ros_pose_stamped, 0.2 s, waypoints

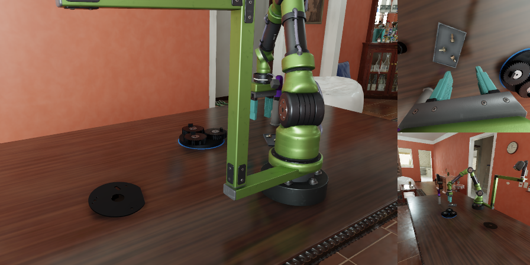R 337 -195 850, 0 0 -100, 9 100 0, 55. Camera -494 604 1175, 80 -51 -33, -54 -84 0
pose: {position: {x: 0.3370, y: -0.1948, z: 0.8501}, orientation: {x: 0.044, y: 0.999, z: 0.002, w: 0.000}}
gripper: {position: 0.0553}

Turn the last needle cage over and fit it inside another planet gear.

pose: {position: {x: 0.3045, y: -0.2373, z: 0.8489}, orientation: {x: 0.009, y: 1.000, z: 0.001, w: 0.001}}
